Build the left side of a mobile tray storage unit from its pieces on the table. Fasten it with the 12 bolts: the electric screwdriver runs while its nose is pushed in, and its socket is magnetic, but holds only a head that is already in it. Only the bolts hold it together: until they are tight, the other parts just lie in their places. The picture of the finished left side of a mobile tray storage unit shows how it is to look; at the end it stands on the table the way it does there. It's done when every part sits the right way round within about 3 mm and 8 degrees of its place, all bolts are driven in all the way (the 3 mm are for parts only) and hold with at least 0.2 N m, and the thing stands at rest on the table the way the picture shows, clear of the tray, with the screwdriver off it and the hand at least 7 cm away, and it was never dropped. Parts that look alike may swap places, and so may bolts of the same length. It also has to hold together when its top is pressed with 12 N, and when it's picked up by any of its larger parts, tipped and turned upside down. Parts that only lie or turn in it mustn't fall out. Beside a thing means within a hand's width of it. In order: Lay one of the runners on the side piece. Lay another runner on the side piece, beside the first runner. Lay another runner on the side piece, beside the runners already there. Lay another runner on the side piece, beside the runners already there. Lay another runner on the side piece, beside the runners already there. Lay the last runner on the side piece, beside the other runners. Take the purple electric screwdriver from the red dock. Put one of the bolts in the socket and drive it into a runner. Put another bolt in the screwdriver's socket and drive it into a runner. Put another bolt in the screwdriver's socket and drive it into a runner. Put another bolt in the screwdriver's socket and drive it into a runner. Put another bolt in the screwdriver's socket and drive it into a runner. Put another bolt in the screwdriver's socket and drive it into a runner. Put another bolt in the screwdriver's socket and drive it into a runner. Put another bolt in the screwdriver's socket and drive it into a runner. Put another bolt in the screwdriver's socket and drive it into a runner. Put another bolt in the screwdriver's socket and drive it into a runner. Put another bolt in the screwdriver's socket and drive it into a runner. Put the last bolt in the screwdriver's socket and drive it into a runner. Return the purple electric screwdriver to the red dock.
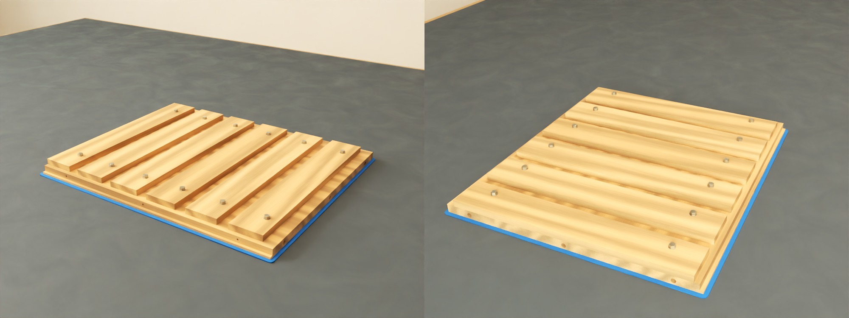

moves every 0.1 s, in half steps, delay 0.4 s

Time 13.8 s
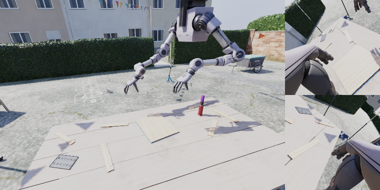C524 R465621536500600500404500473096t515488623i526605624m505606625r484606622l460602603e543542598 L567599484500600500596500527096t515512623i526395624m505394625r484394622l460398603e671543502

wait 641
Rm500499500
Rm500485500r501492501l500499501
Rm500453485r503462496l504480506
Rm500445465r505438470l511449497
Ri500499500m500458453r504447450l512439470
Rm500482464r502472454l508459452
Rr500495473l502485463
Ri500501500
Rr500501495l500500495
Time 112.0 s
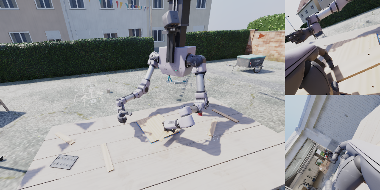C524 R464637452580485441441501419030t515516609i524578610m505544574r489540566l473538559e493623558 L543670452492597521581519444019t516477608i523430610m505455563r488457556l472460551e615633487

hold
hold
hold
L500500500
hold
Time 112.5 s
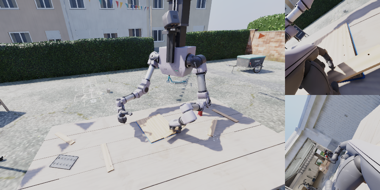C524 R464637452580485441441501419030t515516609i524578610m505544574r489540566l473538559e493623558 L552674454495600504571506430019t516477609i523430610m505455563r488457556l472460551e621634493

B501498493
L500500500500502500500 B502494477
B503488459
B504485448
B505485449
R502500500 B504489460
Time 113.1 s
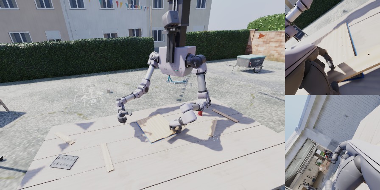C524 R463637453579485440440501420030t515516609i524578610m505544574r489540566l473538559e492623561 L551674454496600504570506429019t516477609i523430610m505455563r488457556l472460551e618634492

B502494480
hold
hold
hold
hold
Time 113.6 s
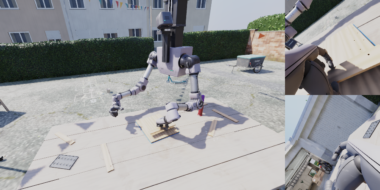C524 R439637477568486428428501431030t515516609i524578610m505544574r489540566l473538559e487623577 L527674463496600505557506418019t516477609i523430610m505455563r488457556l472460551e601635489

hold
hold
hold
hold
hold
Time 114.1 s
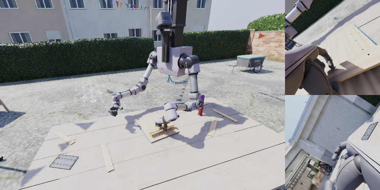C524 R440637477568485428428501431030t515516609i524578610m505544574r489540566l473538559e487623576 L527674463496600505557506418019t516477609i523430610m505455563r488457556l472460551e602634489

hold
hold
hold
hold
hold
Li499511495
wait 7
L500502500
L500508498504502499500
L503516497508504500500
L503522495510504500500
L501522496508504500500
L500520498506504499500
L500514500
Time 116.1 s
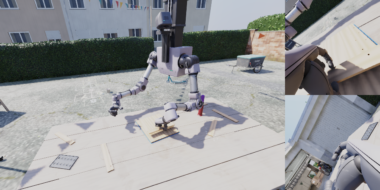C524 R440637477568485428428501431030t515516609i524578610m505544574r489540566l473538559e487623576 L527676463497600507556508418019t516477609i523430610m505455563r488457556l472460551e601634488

L500506500502500500500
hold
hold
L500500498
hold
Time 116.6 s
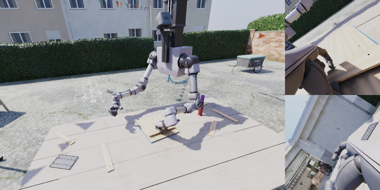C524 R440637477568485428428501431030t515516609i524578610m505544574r489540566l473538559e487623576 L528680463497599513554513417019t516477609i523430610m505455563r488457556l472460551e599634487

hold
hold
hold
hold
hold
Lt501489497
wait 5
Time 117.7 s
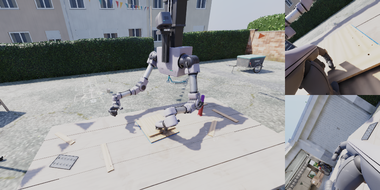C524 R440637477568485428428501431030t515516609i524578610m505544574r489540566l473538559e487623576 L528680462497599513554513417019t516477609i523430610m505455563r488457556l472460551e599634487

Li499510496
L500500502499500498500
L500502502
hold
L500504500
L500504498
L500504500
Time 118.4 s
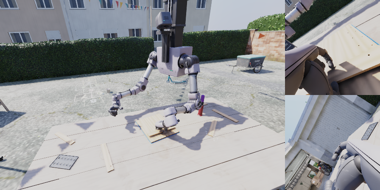C524 R440637477568485428428501431030t515516609i524578610m505544574r489540566l473538559e487623576 L528681463498599512554512417019t515477609i523430610m505455563r488457556l472460551e599634488

L500502500
L500502500
hold
hold
hold
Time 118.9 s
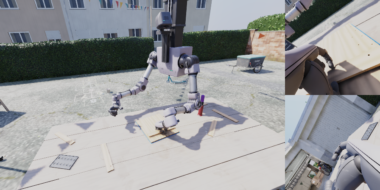C524 R440637477568485428428501431030t515516609i524578610m505544574r489540566l473538559e487623576 L528681463498599512554512417019t515477609i523430610m505455563r488457556l472460551e598634488

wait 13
Lt501494498i500505498
Lt500501500i500501500
Li500499500
hold
Lt500501500i500498500
Lt500503500i500497500m500501502r500501502l500501502
Lt500504500i500497500m500501506r500501505l500501504
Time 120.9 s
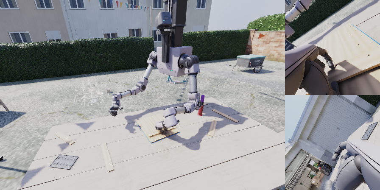C524 R440637477568485428428501431030t515516609i524578610m505544574r489540566l473538559e487623576 L528682463498599512554512417020t515478609i523429610m505455563r488457556l472460551e598634488

Lm500502507r500503506l500501504
Lm500501507r500502506l500501505
Lm500500505r500501505l500501504
Lm500499504l500501504
L500498500503498503500r500500502
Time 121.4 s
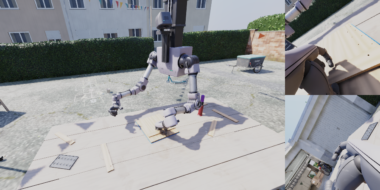C524 R440637477568485428428501431030t515516609i524578610m505544574r489540566l473538559e487623576 L528682463498599512554512417025t515481609i523426610m505457569r489460561l473461555e598634488

L500496500505496505500
L502496500504496507500r500500501
hold
L500500502501498502500
hold
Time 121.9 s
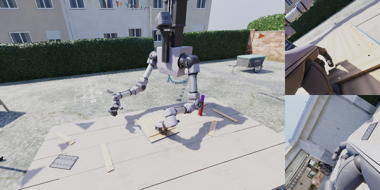C524 R440637477568485428428501431030t515516609i524578610m505544574r489540566l473538559e487623576 L528681463495599514555515418026t515482609i523426610m505456574r489460566l473462560e600634487

L500500500
hold
hold
hold
hold
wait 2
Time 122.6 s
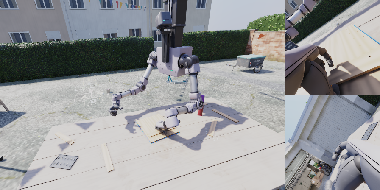C524 R440637477568485428428501431030t515516609i524578610m505544574r489540566l473538559e487623576 L528681463493599515556516419026t515482609i523426610m505456574r489460566l473462560e602633486

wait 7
L500500502
L499500504501500502500
L499500504
L500500502
L498500501
L500500502
hold
hold
L500500502
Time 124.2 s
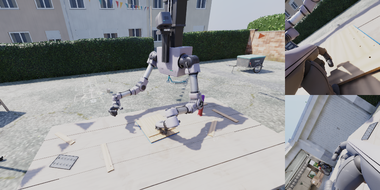C524 R440637477568485428428501431030t515516609i524578610m505544574r489540566l473538559e487623576 L527681464492598516555518419026t515482609i523426610m505456574r489460566l473462560e602634487

hold
L499502504
hold
L500500502
L500500502
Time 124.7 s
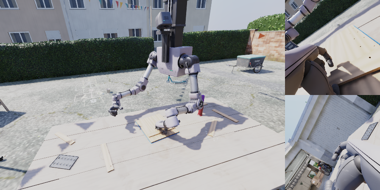C524 R440637477568485428428501431030t515516609i524578610m505544574r489540566l473538559e487623576 L527681464492598516556518419026t515482609i523426610m505456574r489460566l473462560e602634487

L500500502
L499500504t500499500
L500498502t500503500i500497500
L500498498t500504501i500496501
L501498496t501504501
L500496498
L500492500t500500501i500499500
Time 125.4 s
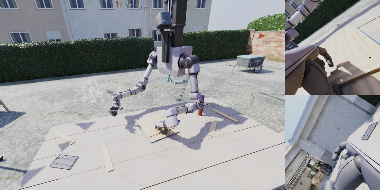C524 R440637477568485428428501431030t515516609i524578610m505544574r489540566l473538559e487623576 L527681465492598516555517419026t515482609i523426610m505456574r489460566l473462560e602634488

L502490500
L504488501t500499500
L504488501
L504488501
L505490503
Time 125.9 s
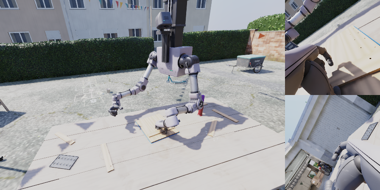C524 R440637477568485428428501431030t515516609i524578610m505544574r489540566l473538559e487623576 L527680465492598516555518419032t516486610i524422611m505456574r489460566l473462560e602634487

L507490504
L508492502
L506492501
L506490501
L506490501
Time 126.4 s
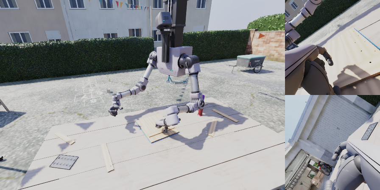C524 R440637477568485428428501431030t515516609i524578610m505544574r489540566l473538559e487623576 L528677465492598516555518419031t516485610i524422611m505456574r489460566l473462560e605633486

L506490501
L506492501
L508492502
L508492502
L508490502
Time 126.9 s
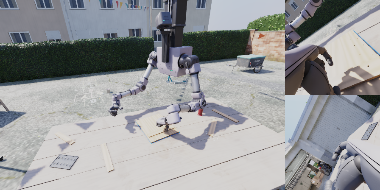C524 R440637477568485428428501431030t515516609i524578610m505544574r489540566l473538559e487623576 L530674465492598516556518419031t516485610i524422611m505456574r489460566l473462560e608632485

L507490504
L507492504
L508492502
L508490502
L508490502
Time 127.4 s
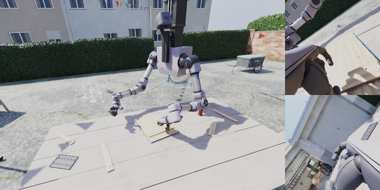C524 R440637477568485428428501431030t515516609i524578610m505544574r489540566l473538559e487623576 L532672466492598516556518419031t516485610i524422611m505456574r489460566l473462560e611631484

L508492502
L508492502
L507492504
L505494503
hold
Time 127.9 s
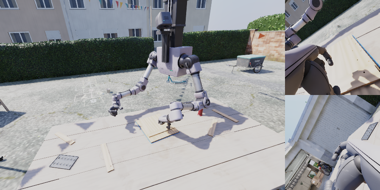C524 R440637477568485428428501431030t515516609i524578610m505544574r489540566l473538559e487623576 L534669467492598516555517419031t516485610i524422611m505456574r489460566l473462560e614630483

hold
hold
hold
hold
hold
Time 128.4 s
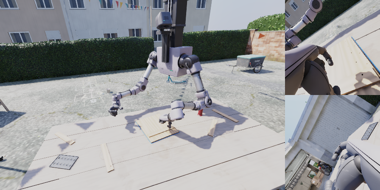C524 R440637477568485428428501431030t515516609i524578610m505544574r489540566l473538559e487623576 L535668467492598516555518419031t516485610i524422611m505456574r489460566l473462560e616629482

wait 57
L497500495500498500500t500499499i500501499
L493500488499490498500
L483500477499478498500
L473500469499462496500
L463500458499450494500
L453500447498440493500
L448500442498434493500
L447502438498430493500
L447502440496430493500
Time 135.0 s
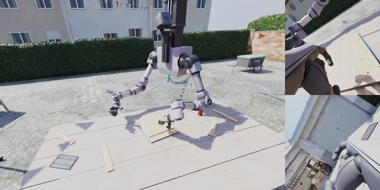C524 R440637477568485428428501431030t515516609i524578610m505544574r489540566l473538559e487623576 L531668462492599514571515431030t516484609i524423610m505456574r489460566l473462560e615629482

L447504438496432493500
L447504438496430493500
L445502437496430493500
L441500436496430493500
L443500437496432493500
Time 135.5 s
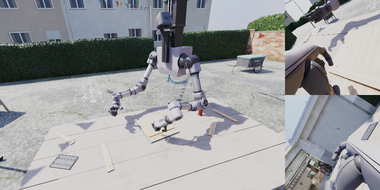C524 R440637477568485428428501431030t515516609i524578610m505544574r489540566l473538559e487623576 L518669446493599508598509483030t516484609i524423610m505456574r489460566l473462560e605633487

L447500440496434493500
L451500447496440493500
L461500458496452493500
L472502471495466495500
L484502482497478497500
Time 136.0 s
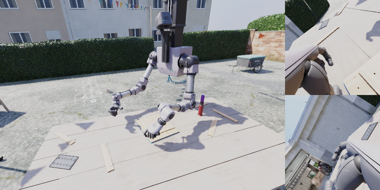C524 R440637477568485428428501431030t515516609i524578610m505544574r489540566l473538559e487623576 L504669430496600503590502543030t516484609i524423610m505456574r489460566l473462560e582635494

hold
hold
L500500500
hold
hold
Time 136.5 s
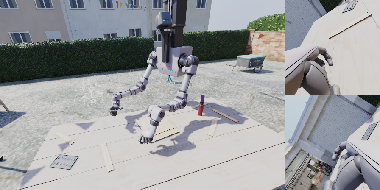C524 R440637477568485428428501431030t515516609i524578610m505544574r489540566l473538559e487623576 L496670421499600500572500570030t516484609i524423610m505456574r489460566l473462560e570633495

B503499498
B513495493
B528490485
L490498498500500500500 B542485477
L488496497 B552481472
B556478469
B554479470
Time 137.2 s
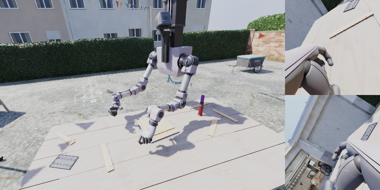C524 R435638478567485427426501432030t515516609i524578610m505544574r489540566l473538559e482624576 L489670422500600500573500568030t516484609i524423610m505456574r489460566l473462560e563633493

B550481472
B541485477
B528490484
B513495493
hold
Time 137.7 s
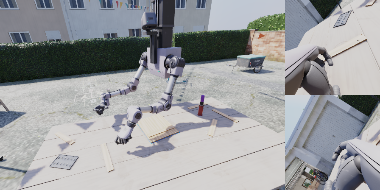C524 R396637485559485420420501440030t515516609i524578610m505544574r489540566l473538559e455623578 L444670423500600500580500560030t516484609i524423610m505456574r489460566l473462560e527633487

hold
hold
hold
hold
hold
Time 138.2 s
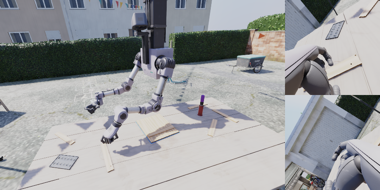C524 R386637488557485419418501443030t515516609i524578610m505544574r489540566l473538559e447623579 L433670425500600500581500558030t516484609i524423610m505456574r489460566l473462560e517633486

hold
hold
hold
hold
hold
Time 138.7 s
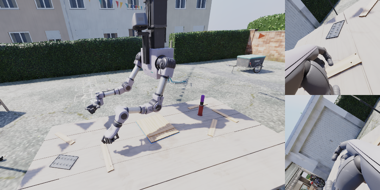C524 R386637488557485419418501443030t515516609i524578610m505544574r489540566l473538559e448623579 L433670425500600500581500558030t516484609i524423610m505456574r489460566l473462560e517633486

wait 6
L495504495
L491510487
L481518477
L475528469
L470534462
L471540460
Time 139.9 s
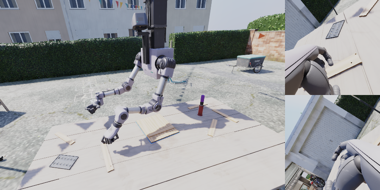C524 R386637488557485419418501443030t515516609i524578610m505544574r489540566l473538559e448623579 L432671423500600500581500558030t516484609i524423610m505456574r489460566l473462560e516633485

L474540465498498500500
L481534477
L490524489
L497516497
L500508500
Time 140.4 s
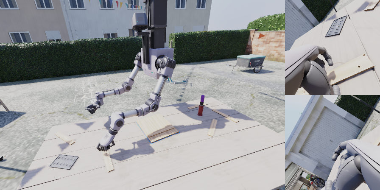C524 R386637488556485419418501443030t515516609i524578610m505544574r489540566l473538559e448623579 L425680414500600500581500558030t516484609i524423610m505456574r489460566l473462560e508628478

hold
hold
L500500500
hold
hold
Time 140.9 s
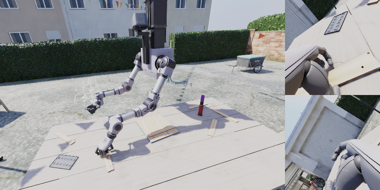C524 R386637488557485419418501443030t515516609i524578610m505544574r489540566l473538559e448623579 L424683413500600499581500559030t516484609i524423610m505456574r489460566l473462560e506626477

L500504500
L502506500
L502508500
L500508502
L500508502502500500500
L500506502
L500506498
L502508500
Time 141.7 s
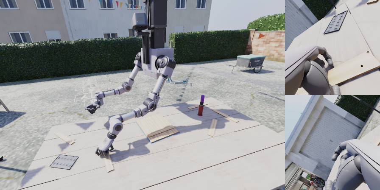C524 R386637488557485419418501443030t515516609i524578610m505544574r489540566l473538559e448623579 L424685413500600499581500559030t516484609i524423610m505456574r489460566l473462560e506626477

L502500500
Lt500501500
hold
hold
hold
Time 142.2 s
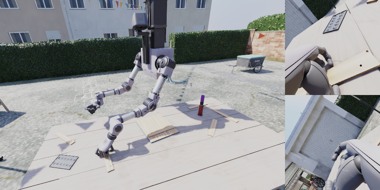C524 R386637488557485419418501443030t515516609i524578610m505544574r489540566l473538559e448623579 L423686413500600500581500559029t516484608i524423609m505456574r489460566l473462560e506626477

hold
Lt500497500i500502500
hold
L500502500t500492499i499508498m500500498r500500498l500500498
Lt501485497i499514495m500500497r500500497
Lt501487497i499512496m500500497r500500497l500500497
L500500500t501486496i499512495m500500497r500500497
Lt501486496i499513495m500500497r500500497l500500498
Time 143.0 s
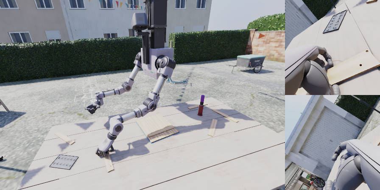C524 R386637488557485419418501443030t515516609i524578610m505544574r489540566l473538559e448623579 L424686413500600500581500559026t516482608i523425609m505456574r489460566l473462559e506626477

Lt501485496i499514495m500500497r500500497l500500498
L500500500t502485495i499515495m500500497r500500497l500500498
L500496500m500500497r500499497l500500498
L500490500t502485495i499515494m500500497l500499498
L500482500m500500497r500499498l500499498
